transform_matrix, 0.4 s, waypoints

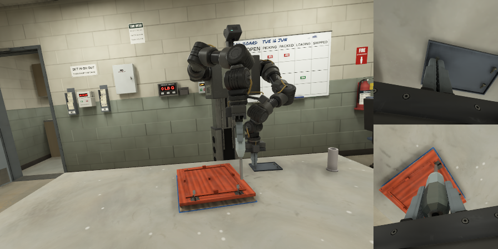R 672 -279 259, 0 0 -100, 89 -46 0, 34. L 416 -66 23, 1 0 -100, 25 97 0, 2. Base. Camera 1255 -586 428, -97 18 -16, 20 98 -9
right matrix: 0.460 0.888 0.002 0.672 0.888 -0.460 0.004 -0.279 0.005 -0.001 -1.000 0.259; gripper: 0.034
left matrix: -0.968 0.249 0.006 0.416 0.249 0.968 -0.004 -0.066 -0.006 -0.002 -1.000 0.023; gripper: 0.002
base: 0.000 0.000 0.000

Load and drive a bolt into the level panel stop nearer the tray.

right matrix: 0.459 0.888 0.005 0.671 0.888 -0.459 0.002 -0.279 0.005 0.004 -1.000 0.261; gripper: 0.024
left matrix: -0.848 0.530 0.029 0.422 0.524 0.845 -0.109 -0.071 -0.082 -0.077 -0.994 0.053; gripper: 0.003
